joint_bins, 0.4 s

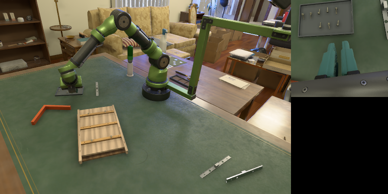R joints 10 42 -4 92 -62 75 -74, 397 -228 825, -28 -57 -77, -90 44 0, 13. Camera 721 629 1331, -60 -60 -53, -73 69 5

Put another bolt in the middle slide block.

113 168 97 110 90 142 145 34
